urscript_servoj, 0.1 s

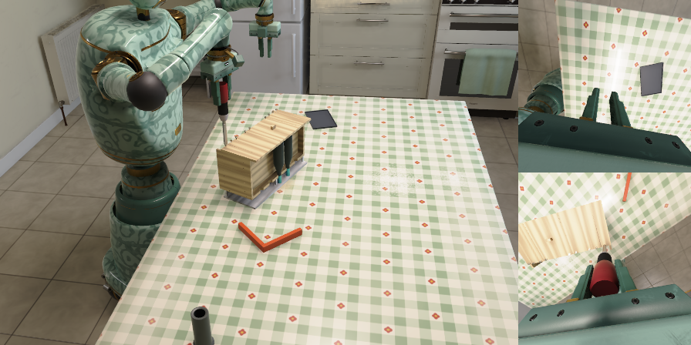R joints 118 52 -81 122 -114 131 50, 388 -212 1095, 0 0 -100, -40 -92 0, 36. L joints 94 79 -70 121 143 -129 -6, 397 375 1013, 0 0 -100, 100 -9 0, 20. Torso joints 274. Base. Camera 793 -1544 1723, -19 82 -54, 98 20 -4
servoj([2.0671, 0.9112, -1.4058, 2.1326, -1.9979, 2.2784, 0.8750]) # right
rq_move(171) # right
servoj([1.6490, 1.3779, -1.2227, 2.1060, 2.4963, -2.2518, -0.1133]) # left
rq_move(209) # left
set_torso([0.274])
set_base([0.000, 0.000, 0.0000])

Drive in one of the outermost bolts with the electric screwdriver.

servoj([2.0568, 0.9144, -1.4059, 2.1421, -2.0036, 2.2675, 0.8835]) # right
rq_move(194) # right
servoj([1.6501, 1.3764, -1.2229, 2.1049, 2.4980, -2.2539, -0.1116]) # left
